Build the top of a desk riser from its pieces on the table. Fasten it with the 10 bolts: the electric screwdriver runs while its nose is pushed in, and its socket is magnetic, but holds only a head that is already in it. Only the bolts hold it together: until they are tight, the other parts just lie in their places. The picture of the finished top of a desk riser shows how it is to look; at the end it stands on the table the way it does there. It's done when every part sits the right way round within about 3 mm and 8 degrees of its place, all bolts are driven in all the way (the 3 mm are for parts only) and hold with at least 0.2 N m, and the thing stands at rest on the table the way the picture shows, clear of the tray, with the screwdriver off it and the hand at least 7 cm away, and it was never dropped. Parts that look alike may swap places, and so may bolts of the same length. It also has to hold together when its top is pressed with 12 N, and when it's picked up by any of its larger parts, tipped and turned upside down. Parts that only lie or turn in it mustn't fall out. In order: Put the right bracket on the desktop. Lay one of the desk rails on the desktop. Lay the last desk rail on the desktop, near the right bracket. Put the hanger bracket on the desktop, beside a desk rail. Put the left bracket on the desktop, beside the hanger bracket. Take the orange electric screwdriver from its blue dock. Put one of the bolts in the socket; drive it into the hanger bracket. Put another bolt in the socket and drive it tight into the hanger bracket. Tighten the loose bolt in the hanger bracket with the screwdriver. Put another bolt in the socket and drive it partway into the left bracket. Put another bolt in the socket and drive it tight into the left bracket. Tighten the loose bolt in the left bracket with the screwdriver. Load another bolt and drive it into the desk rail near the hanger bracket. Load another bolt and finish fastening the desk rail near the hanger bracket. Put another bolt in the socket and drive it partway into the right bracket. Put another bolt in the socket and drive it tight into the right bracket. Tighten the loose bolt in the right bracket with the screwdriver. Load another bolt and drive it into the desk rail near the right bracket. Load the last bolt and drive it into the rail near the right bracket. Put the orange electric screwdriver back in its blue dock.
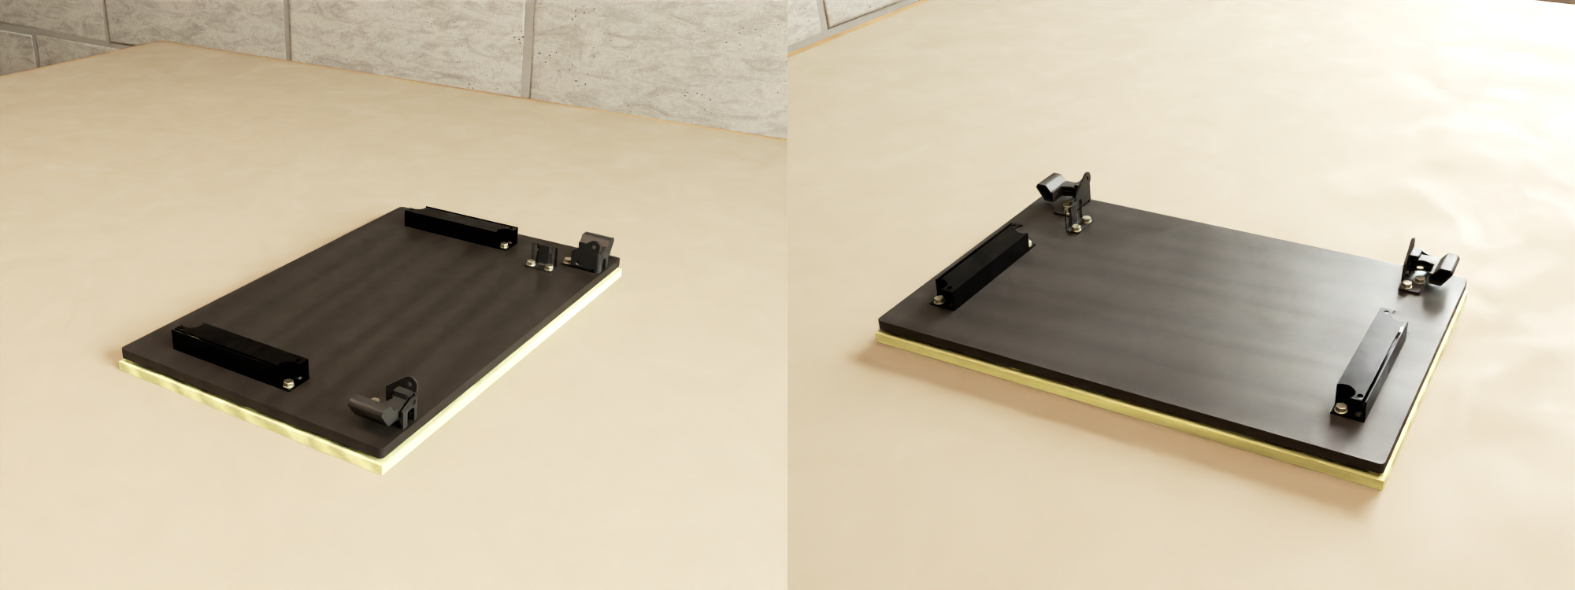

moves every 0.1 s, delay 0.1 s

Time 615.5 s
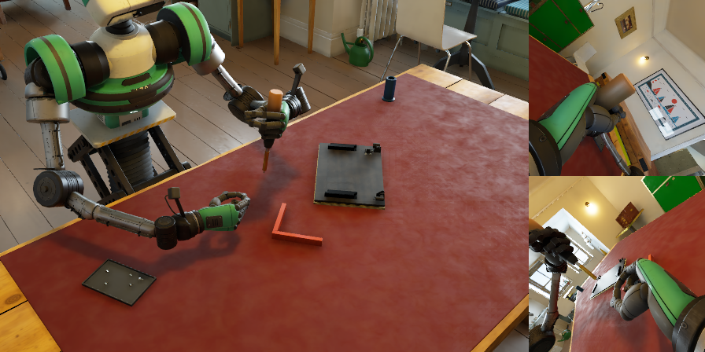C535 R485710531534509593594493466000t518540606i519551608m507543570r490540563l479540556e371705532 L495661546411485457456501590000t514453621i523457623m505454623r491466565l479464566e488708653

R472503485484489496500m500500497r500500497l500500498 L532511539502483498500
R472503485485490496500m500500497l500500498 L532511539502483498500
R472503486485490496500m500500497r500501497l500501498 L532511539502483498500
R472502486484490496500m500500497l500501498 L532510539502482498500
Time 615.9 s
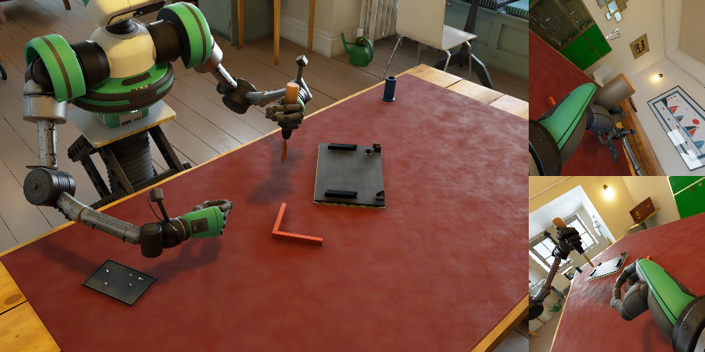C535 R474712525522529593597482483000t518540606i519551608m507543566r490540559l479540553e368701526 L509666561424488436436499577000t514453621i523457623m505454623r491466565l479464566e481709670

R472502486484489496500m500501498r500501498 L532511539502482498500
R472503486484489497500r500501498l500501499 L532510540502483498500
R472503485484490497500m500501499r500501499 L532510540502483498500
R472504486484490496500m500501499r500501499 L532510539502482498500e478500517
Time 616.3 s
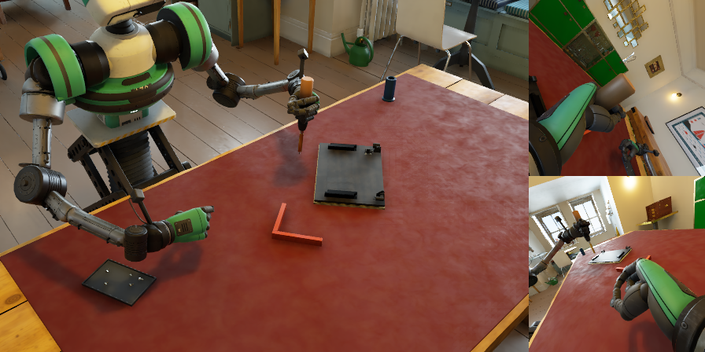C535 R462714519511549587597475502000t518540606i519551608m507544563r490542557l478541551e365697522 L523671577442491419418499558000t514453621i523457623m505454623r491466565l479464566e471709680

R472504487484490496500r500501499 L531510539502482498500
R472504487485490496500 L532509539502482498500
R472504487485490497500e487488492 L532509540502482498500
R472504487484490497500 L531510539502482499500
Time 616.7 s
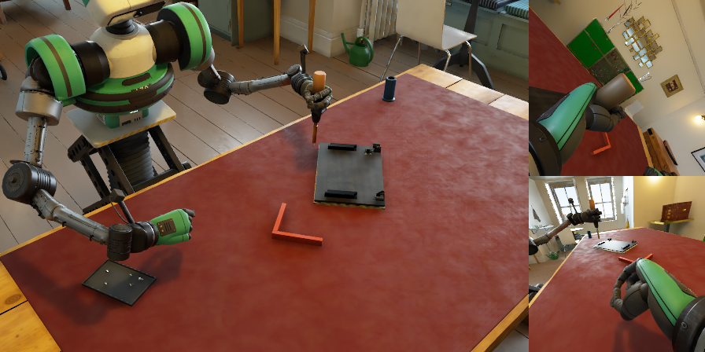C535 R449717513503567574594472522000t518540606i519551608m507545562r490543556l478542551e360693519 L537675593465495406406500535000t514453621i523457623m505454623r491466565l479464566e463709686

R472504487484490496500 L530510537502482499500
R472505488485490496500 L525511532502485499500
R471506488485489497500 L519513525501488499500
R471506487484490497500 L512518515501493499500
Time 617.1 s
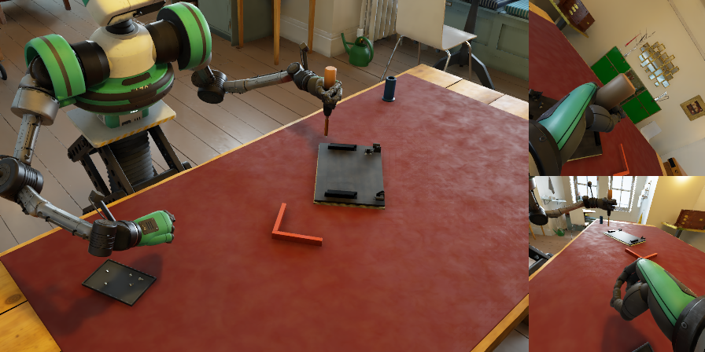C535 R436720506497584555587475543000t518540606i519551608m507545562r490543556l478542551e352688516 L552680609490497400400501510000t514453621i523457623m505454623r491466565l479464566e456710687

R471506487484490496500 L505521506
R471506487484490496500 L501518501501499500500
R471507487485490497500 L500512500
R471506487485490497500 L500506500
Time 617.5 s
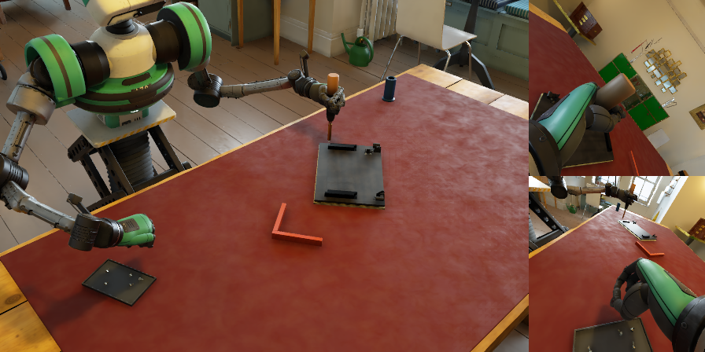C535 R426723500496593536579481558000t518540606i519551608m507545562r490543556l478542551e345686516 L554688612495498400400502505000t514453621i523457623m505454623r491466565l479464566e454712684

R471506487485490496500 Lt499482491
R471505488484490496500
R472506489485490497500e474484503
R476505491488492498500
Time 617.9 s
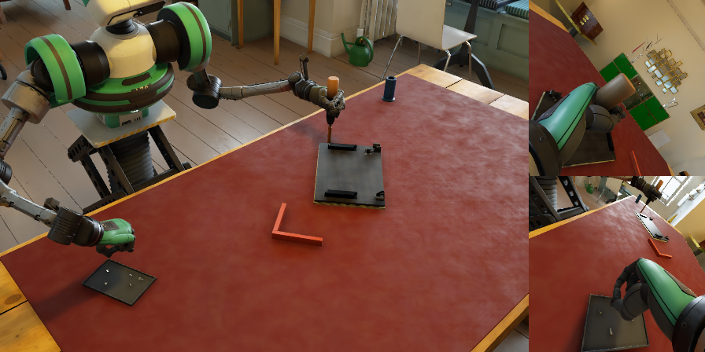C535 R414726494497599514569492572000t518540606i519551608m507545562r490543556l478542551e335681517 L554690612495498400400502505000t514453621i523457623m505454623r491466565l479464566e453712683

R482504493491494498500
R491502496
R496501499498499500500
hold
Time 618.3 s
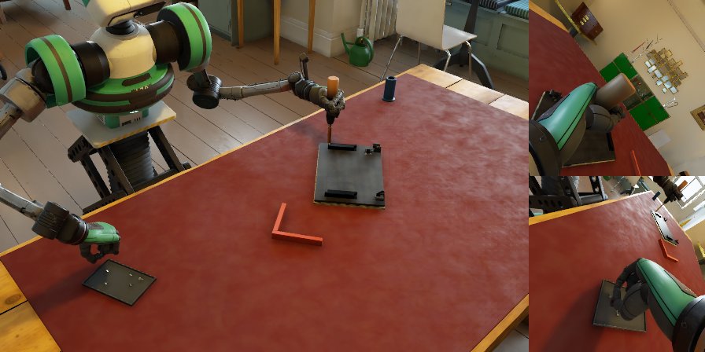C535 R406728490500600500562501578000t518540606i519551608m507545562r490543556l478542551e328676518 L554689612495498400400502505000t514453621i523457623m505454623r491466565l479464566e453712683

R500499500500500500500
hold
hold
hold
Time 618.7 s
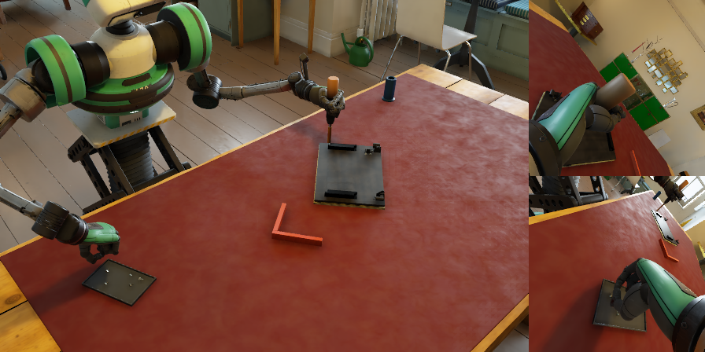C535 R406728490500600499562501578000t518540606i519551608m507545562r490543556l478542551e328676518 L554689612495498400400502505000t514453621i523457623m505454623r491466565l479464566e453712684

hold
hold
hold
hold
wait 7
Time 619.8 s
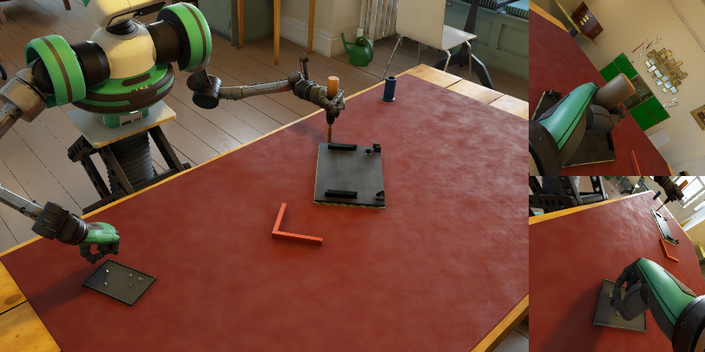C535 R406728490500600499562501578000t518540606i519551608m507545562r490543556l478542551e328676518 L554689612495498400400502505000t514453621i523457623m505454623r491466565l479464566e453712684

hold
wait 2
L499501501
L499503501
L500503500
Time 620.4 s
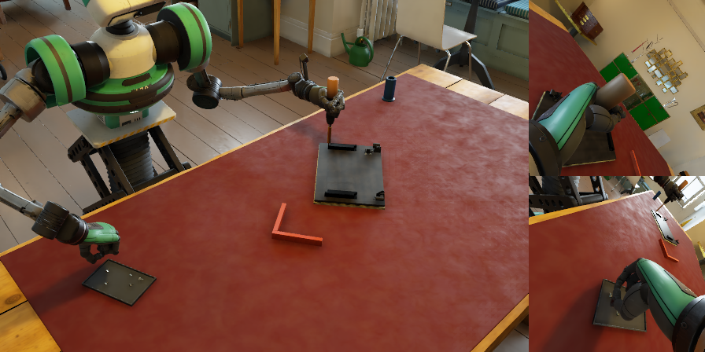C535 R406728490500600499562501578000t518540606i519551608m507545562r490543556l478542551e328676518 L554690612495498400400502505000t514453621i523457623m505454623r491466565l479464566e453713683

L500501499501500500500
L501500499
L502500499e502497503
L501500499
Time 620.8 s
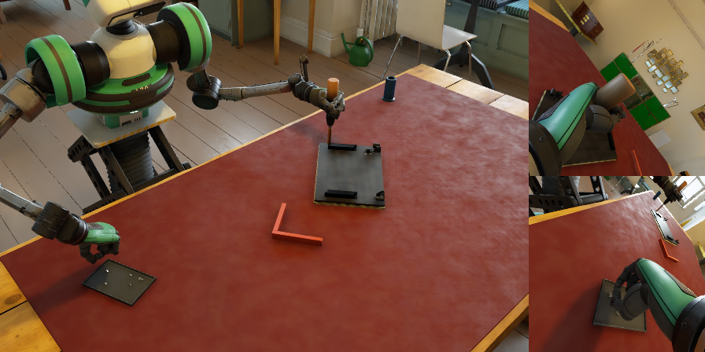C535 R406728490500600499562501578000t518540606i519551608m507545562r490543556l478542551e328676518 L554691612495498400400502505000t514453621i523457623m505454623r491466565l479464566e453713683

hold
L500500500
hold
hold
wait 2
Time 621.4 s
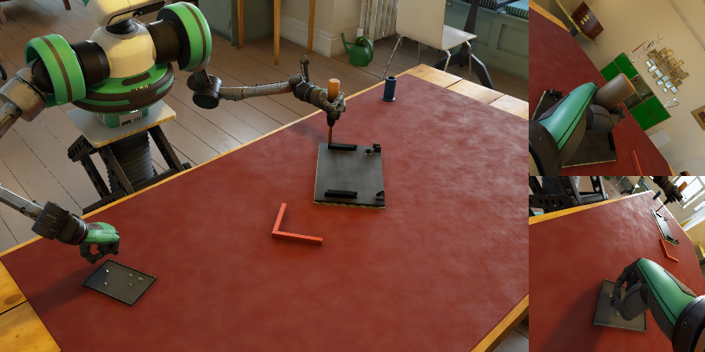C535 R406728490500600499562501578000t518540606i519551608m507545562r490543556l478542551e328676518 L555691611495498400400501505000t514453621i523457623m505454623r491466565l479464566e453712683

L499499501
hold
L499500500
hold
L499499499
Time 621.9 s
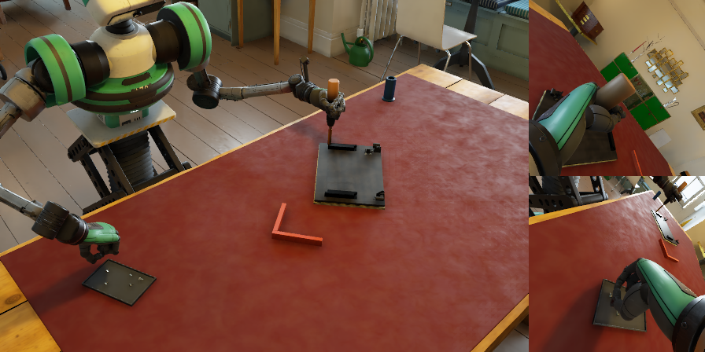C535 R406728490500600499562501578000t518540606i519551608m507545562r490543556l478542551e328676518 L554691611495498400400502505000t514453621i523457623m505454623r491466565l479464566e453712683

L499499499
L500499499
hold
L501499500
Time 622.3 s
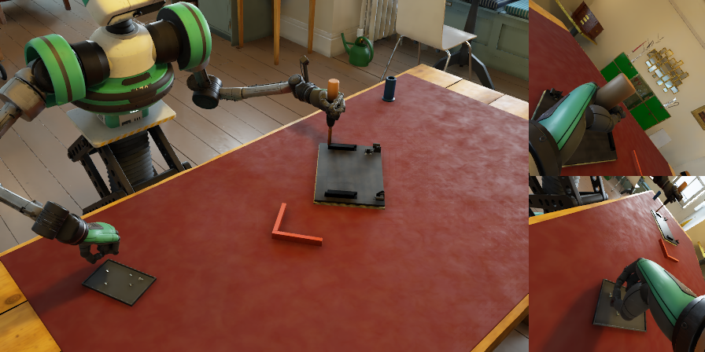C535 R406728490500600499562501578000t518540606i519551608m507545562r490543556l478542551e328676518 L555691611495498400400502505000t514453621i523457623m505454623r491466565l479464566e453712683

L500500501
hold
L499500501
hold
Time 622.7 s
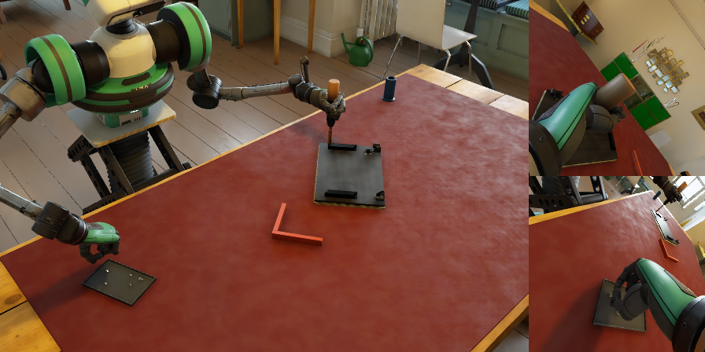C535 R406728490500600499562501578000t518540606i519551608m507545562r490543556l478542551e328676518 L555692611495498400400501505000t514453621i523457623m505454623r491466565l479464566e453712683

hold
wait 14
L499500501
hold
L500501501
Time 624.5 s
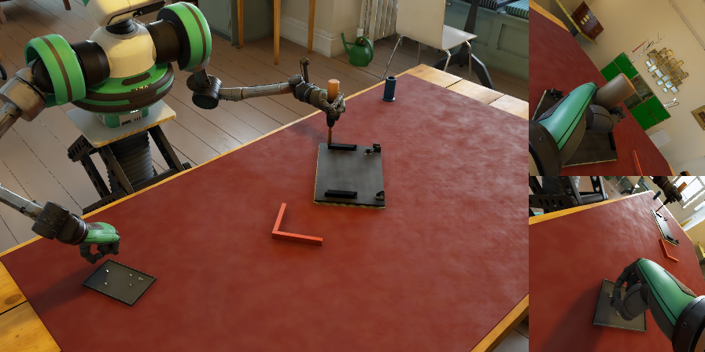C535 R406728490500600499562501578000t518540606i519551608m507545562r490543556l478542551e328676518 L554692612495498400400502505000t514453621i523457623m505454623r491466565l479464566e453712683

L500500501
L499500500
hold
L499499499
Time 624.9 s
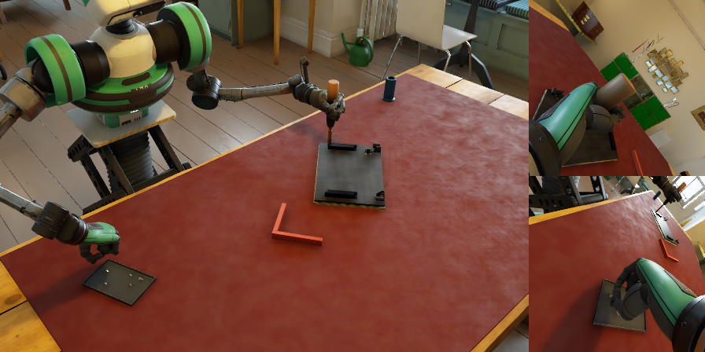C535 R406728490500600499562501578000t518540606i519551608m507545562r490543556l478542551e328676518 L554692612495498400400502505000t514453621i523457623m505454623r491466565l479464566e453713683

hold
L500499499
hold
L501499500
hold
L500500501
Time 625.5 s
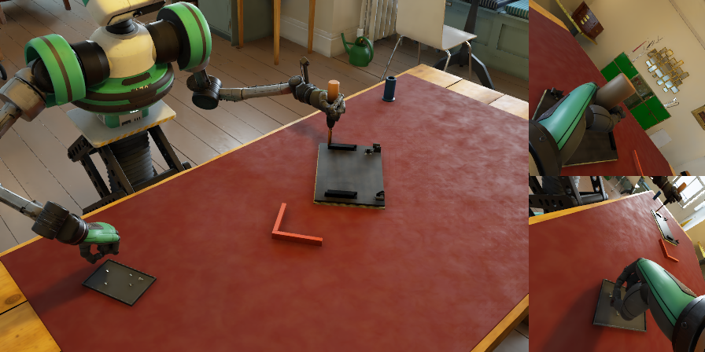C535 R406728490500600499562501578000t518540606i519551608m507545562r490543556l478542551e328676518 L555692611495498400400502505000t514453621i523457623m505454623r491466565l479464566e453713683

hold
L499500502
L499500501
L499500500
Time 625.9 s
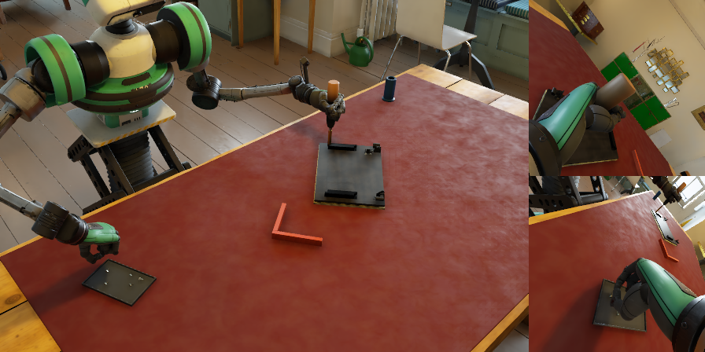C535 R406728490500600499562501578000t518540606i519551608m507545562r490543556l478542551e328676518 L554693612495498400400502505000t514453621i523457623m505454623r491466565l479464566e453713683

L500501499
L500502499
L500503499
L500504500
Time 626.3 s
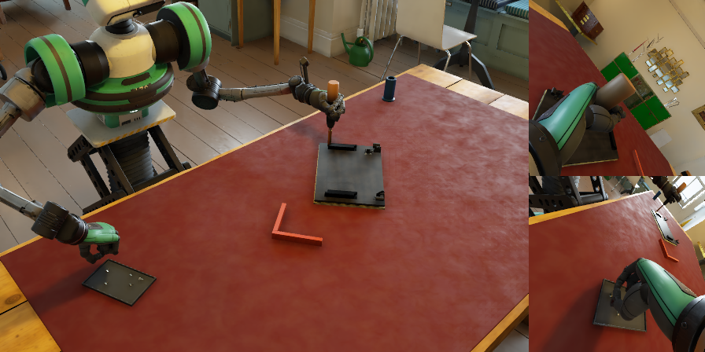C535 R406728490500600499562501578000t518540606i519551608m507545562r490543556l478542551e328676518 L554693611495498400400502505000t514453621i523457623m505454623r491466565l479464566e453713683

L500505500
hold
hold
hold
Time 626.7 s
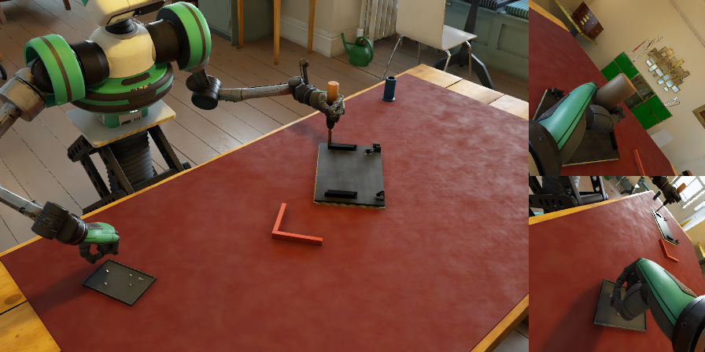C535 R406728490500600499562501578000t518540606i519551608m507545562r490543556l478542551e328676518 L554693611495499400400502505000t514453621i523457623m505454623r491466565l479464566e453713682

hold
hold
hold
hold
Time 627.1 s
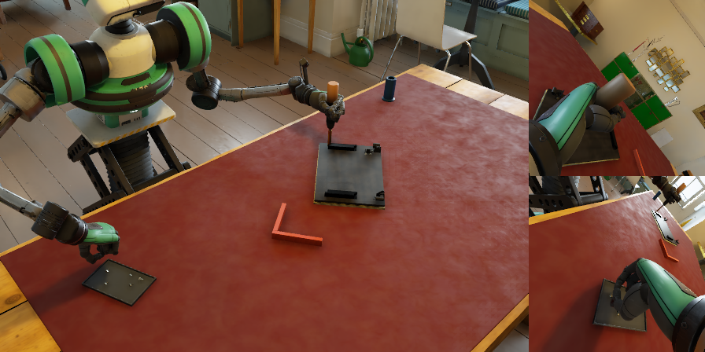C535 R406728490500600499562501578000t518540606i519551608m507545562r490543556l478542551e328676518 L554693611495499400400502505000t514453621i523457623m505454623r491466565l479464566e453713682

L501503501
hold
hold
L500503500
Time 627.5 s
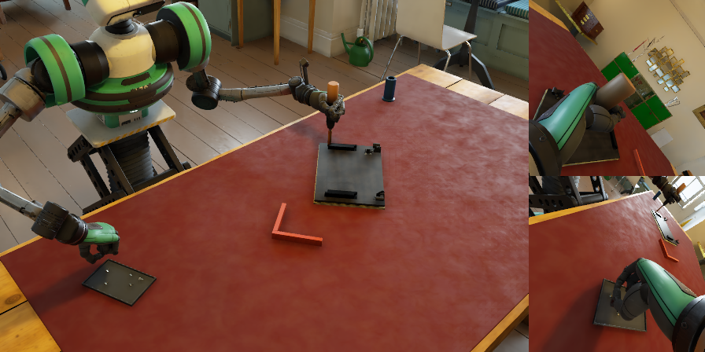C535 R406728490500600499562501578000t518540606i519551608m507545562r490543556l478542551e328676518 L554694611495499400400502505000t514453621i523457623m505454623r491466565l479464566e453713682

hold
hold
hold
hold
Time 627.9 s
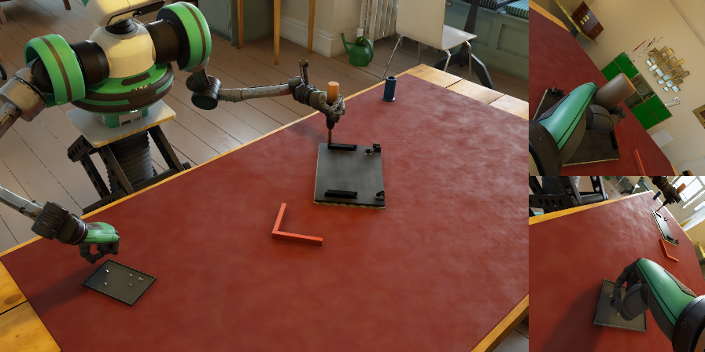C535 R406728490500600499562501578000t518540606i519551608m507545562r490543556l478542551e328676518 L554694611495499400400502505000t514453621i523457623m505454623r491466565l479464566e453713682

hold
L501503500
hold
hold
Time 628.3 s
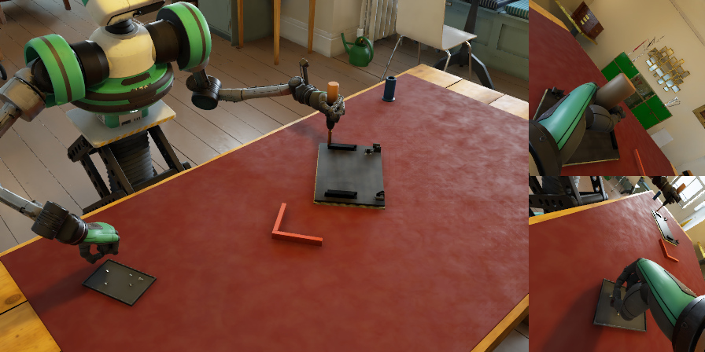C535 R406728490500600499562501578000t518540606i519551608m507545562r490543556l478542551e328676518 L554694611495499400400502505000t514453621i523457623m505454623r491466565l479464566e453713682

L500503501
hold
hold
hold
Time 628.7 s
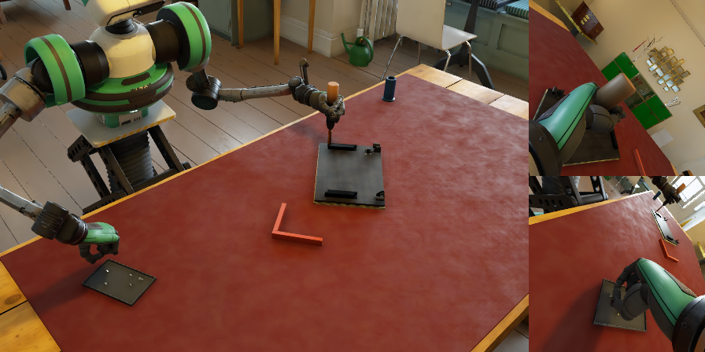C535 R406728490500600499562501578000t518540606i519551608m507545562r490543556l478542551e328676518 L554694611495499400400502505000t514453621i523457623m505454623r491466565l479464566e453713682

hold
hold
hold
hold
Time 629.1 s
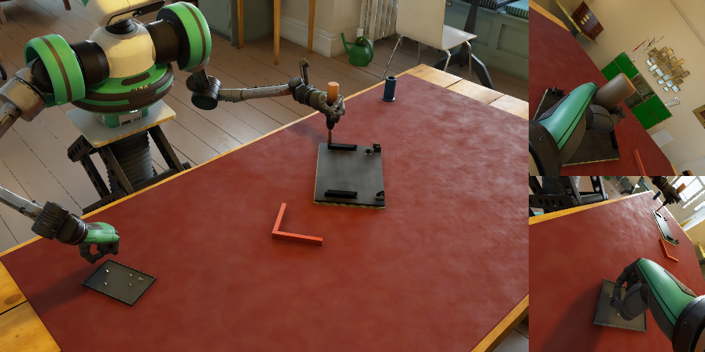C535 R406728490500600499562501578000t518540606i519551608m507545562r490543556l478542551e328676518 L554694611495499400400502505000t514453621i523457623m505454623r491466565l479464566e453713682

hold
hold
hold
L500503500
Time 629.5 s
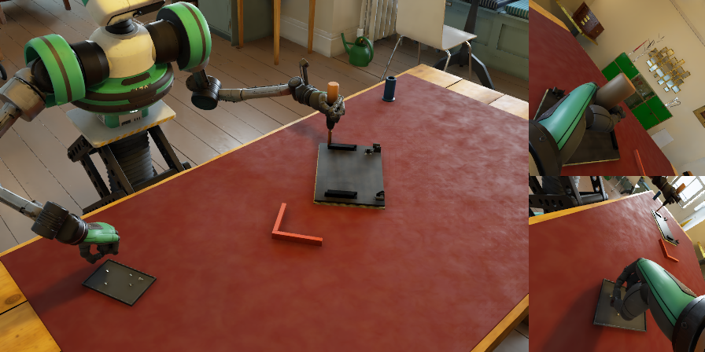C535 R406728490500600499562501578000t518540606i519551608m507545562r490543556l478542551e328676518 L554694611496499400400502504000t514453621i523457623m505454623r491466565l479464566e452713682

hold
hold
hold
hold
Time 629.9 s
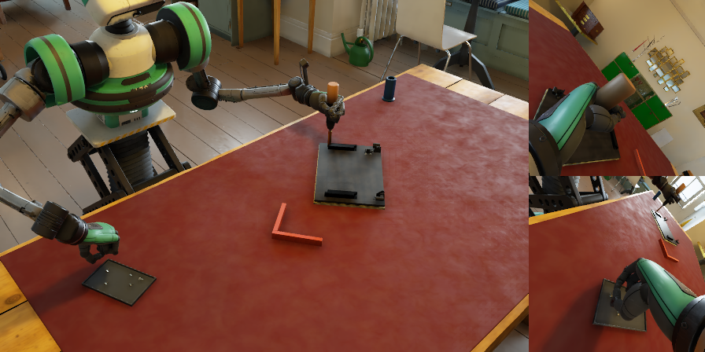C535 R406728490500600499562501578000t518540606i519551608m507545562r490543556l478542551e328676518 L554694611495499400400502505000t514453621i523457623m505454623r491466565l479464566e453713682

hold
hold
hold
L500503500
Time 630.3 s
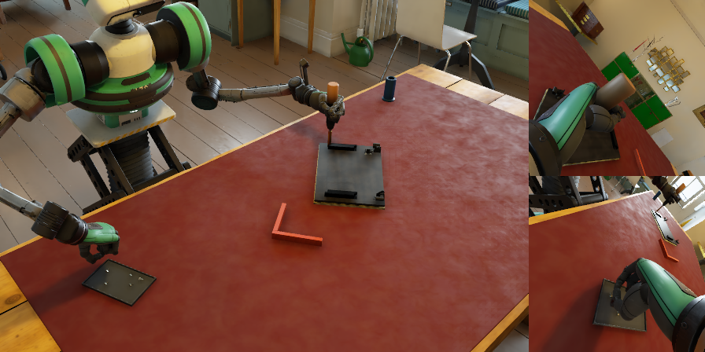C535 R406728490500600499562501578000t518540606i519551608m507545562r490543556l478542551e328676518 L554694611495499400400502505000t514453621i523457623m505454623r491466565l479464566e453713682

hold
L500504500
hold
hold
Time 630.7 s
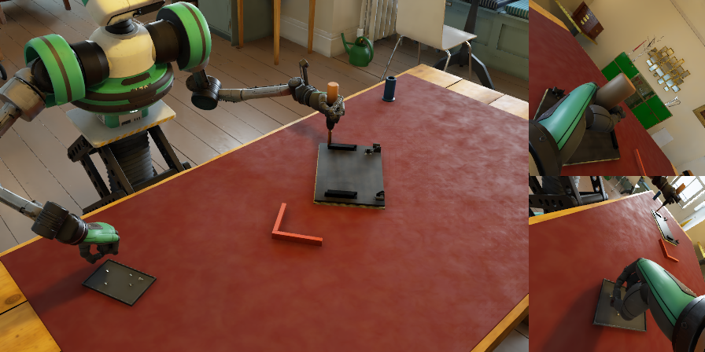C535 R406728490500600499562501578000t518540606i519551608m507545562r490543556l478542551e328676518 L554694611495499400400502505000t514453621i523457623m505454623r491466565l479464566e453713682

hold
hold
hold
hold
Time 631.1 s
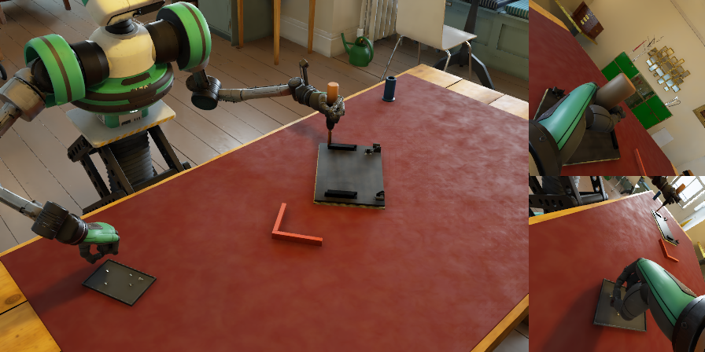C535 R406728490500600499562501578000t518540606i519551608m507545562r490543556l478542551e328676518 L554694611495499400400502505000t514453621i523457623m505454623r491466565l479464566e453713682

hold
hold
hold
hold
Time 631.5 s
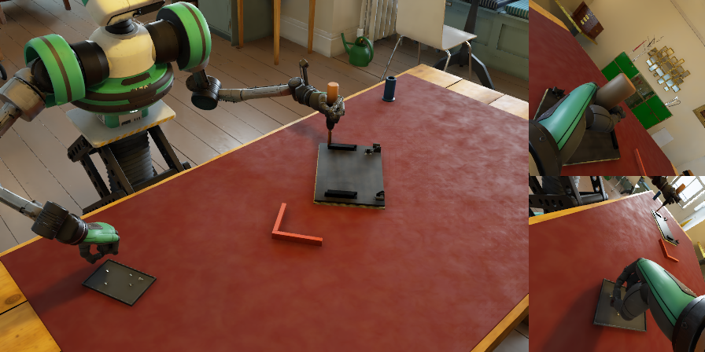C535 R406728490500600499562501578000t518540606i519551608m507545562r490543556l478542551e328676518 L554694611495499400400502505000t514453621i523457623m505454623r491466565l479464566e453713682

hold
L501502500i495512494
L500499500
L498496502498500500500
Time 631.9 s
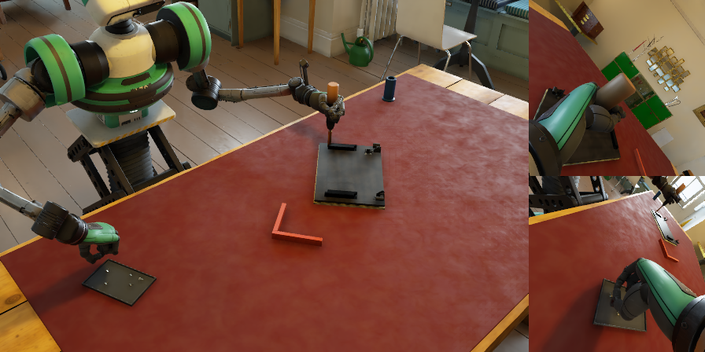C535 R406728490500600499562501578000t518540606i519551608m507545562r490543556l478542551e328676518 L554694611495499400400502505000t514453621i523456623m505454623r491466565l479464566e453713682

L494496507495500496500i495514493
L489496511492500492500
L485496515490500489500
L483497516489500488500
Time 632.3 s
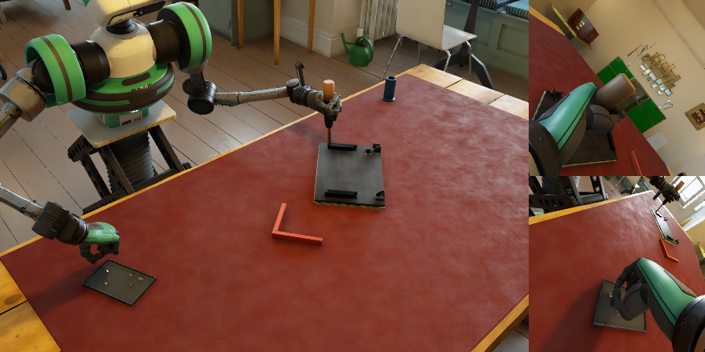C535 R406728490500600499562501578000t518540606i519551608m507545562r490543556l478542551e328676518 L551693614495492400401510504000t514453621i522457623m505454623r491466565l479464566e449715678

L483498517488500488500i495513493
L483499517489500489500
L485500515490500490500
L489500511493501492500
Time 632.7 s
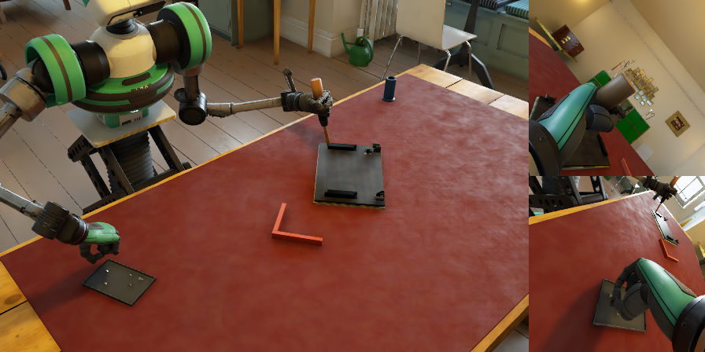C535 R406728490500600499562501578000t518540606i519551608m507545562r490543556l478542551e328676518 L544692621493477403404526500000t514453621i523457623m505454623r491466565l479464566e442719666

L495497505i495512494
L498491501
L500481500
L500476500500500499500
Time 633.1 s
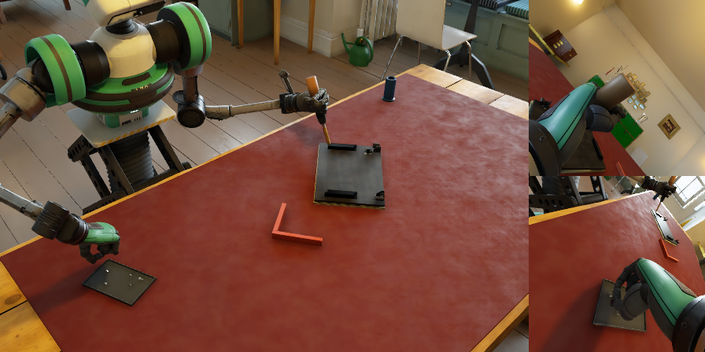C535 R406728490500600499562501578000t518540606i519551608m507545562r490543556l478542551e328676518 L542690623491472404405531500000t514453621i523457623m505454623r491466565l479464566e441719663

L499478500
L499485500
L500492500
hold
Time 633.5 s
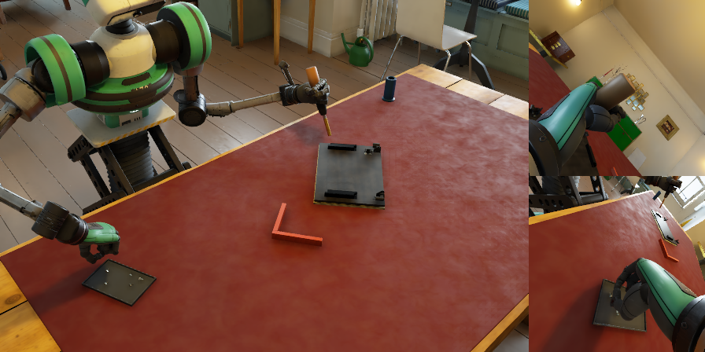C535 R406728490500600499562501578000t518540606i519551608m507545562r490543556l478542551e328676518 L542682623491472405405532500000t514453621i523457623m505454623r491466565l479464566e442719665

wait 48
Li495511494
hold
hold
Li495510495
hold
Lt498482491
hold
hold
hold
hold
hold
hold
hold
hold
hold
hold
hold
hold
hold
hold
hold
R500504500
R499513500
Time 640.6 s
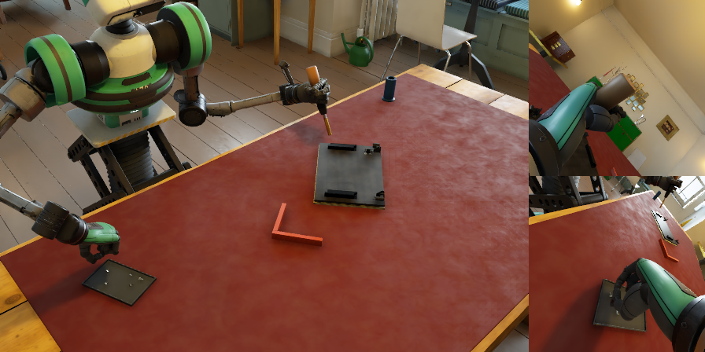C535 R406728490500600499562501578000t518540606i519551608m507545562r490543556l478542551e328676518 L542682623491472405405532500000t514452621i524456623m505454623r491466565l479464566e442719665

R499520501
R499522500
R501518499
R504511497 Lt499482490
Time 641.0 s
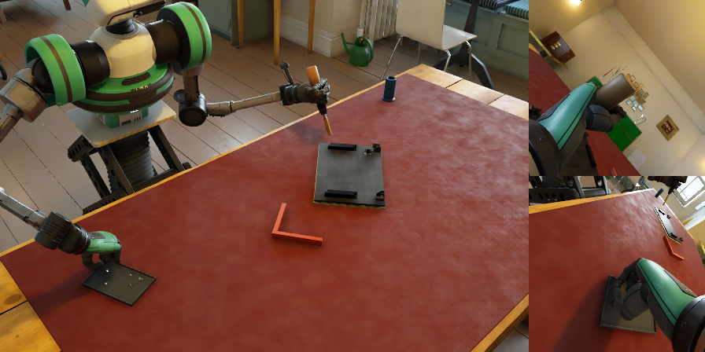C535 R406736490499600500562501578000t518540606i519551608m507545562r490543556l478542551e329679519 L542682623491472405405532500000t514452621i524456623m505454623r491466565l479464566e442719665

R506504495
R507501494
R506499494t502517489i503484488m500500501r500500501 Lt499482491
R504497496t501509494i501493493m500499505r500499502l500499501
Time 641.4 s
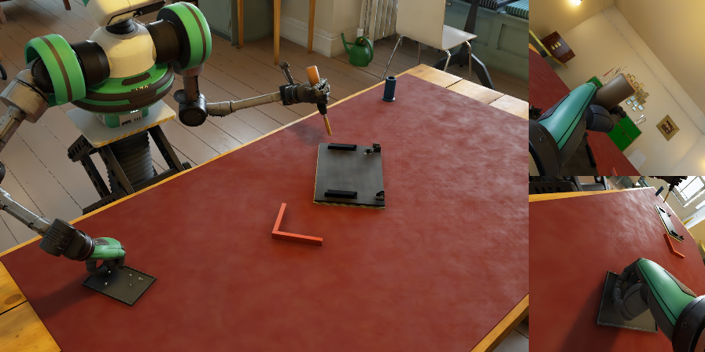C535 R409738488500600499562501578000t518540606i519551608m507545562r490543556l478542551e332681519 L542682623491472405405532500000t514452621i524456623m505454623r491466565l479464566e442719665

R502492499t500498499i499505498m500499508r500498505l501498505
R500484500t500492501i498511501m499501508r500498508l501498508
R499478500m499500506
R499479500i498505501m500499504r500500504l500499504 Li495511494
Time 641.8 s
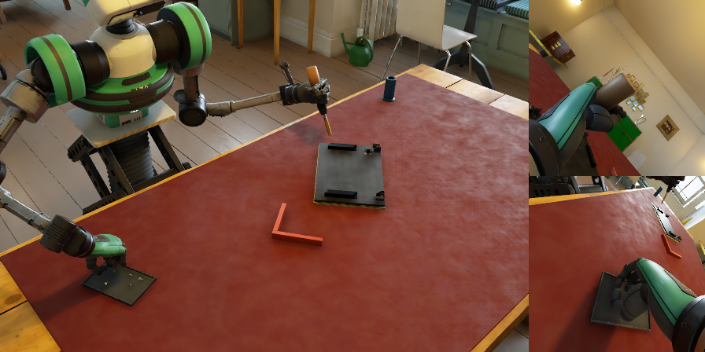C535 R409733487500600499562501578000t518537606i519558607m506545571r490540563l479539557e333681518 L542682623491472405405532500000t514452621i524456623m505454623r491466565l479464566e442719665

R499484500r500500502
Li495512494
R500497500r500500501 Li495513493
hold
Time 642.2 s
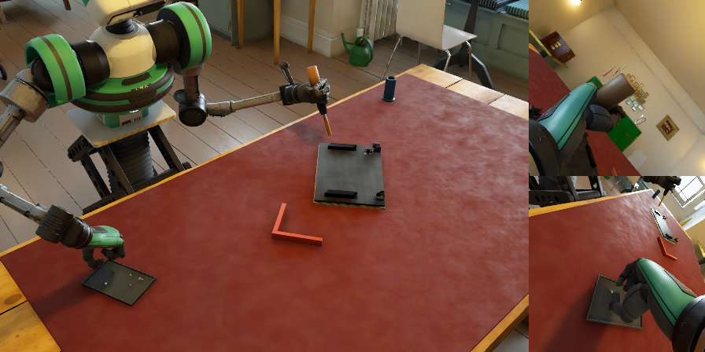C535 R409728487500600499562501578003t518534606i518560608m506543574r490540565l479539560e332679517 L542682623491472405405532500000t514452621i522456624m505454623r491466565l479464566e442719665

hold
Li495512494
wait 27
Li495511494
hold
hold
hold
hold
hold
hold
hold
hold
R502499500500502500500t500505500i501495500
R507496500500506500500
R513494499500510500500i501495500
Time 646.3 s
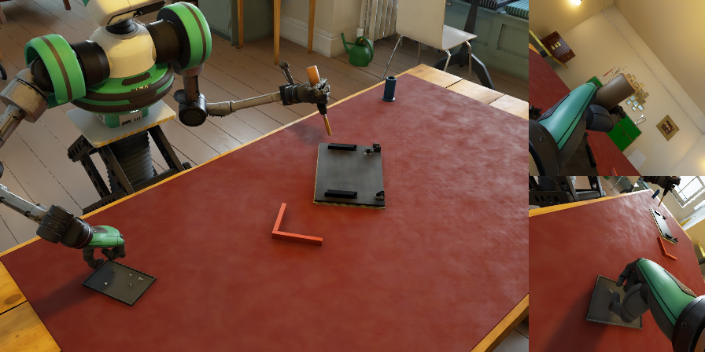C535 R410728487500600499563501578002t518534607i518559608m506543574r490540566l479539560e333679517 L542682623491472405405532500000t514452621i523457623m505454623r491466565l479464566e442719665

R517494498500513499500i500495500
R519497498500514499500t500501500i500495500
R519501498500515500500t500501500
R517503499500513500500t500504500
